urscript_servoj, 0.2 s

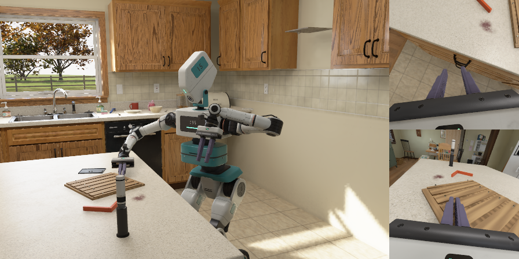R joints 23 69 -46 110 131 -11 111, 539 -203 36, 68 67 -28, 70 -71 0, 6. L joints 106 69 -81 132 -92 93 62, 419 268 171, 42 0 -91, 0 -100 0, 40. Torso joints 223. Base. Camera 1758 1255 594, -78 -60 -16, -61 79 -1
servoj([0.4095, 1.2116, -0.7978, 1.9152, 2.2797, -0.1882, 1.9454]) # right
rq_move(243) # right
servoj([1.8494, 1.2085, -1.4062, 2.2977, -1.6034, 1.6200, 1.0802]) # left
rq_move(176) # left
set_torso([0.223])
set_base([0.000, 0.000, 0.0000])

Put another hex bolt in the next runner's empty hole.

servoj([0.4075, 1.2101, -0.7962, 1.9140, 2.2803, -0.1887, 1.9439]) # right
rq_move(213) # right
set_base([0.000, 0.000, 0.0002])
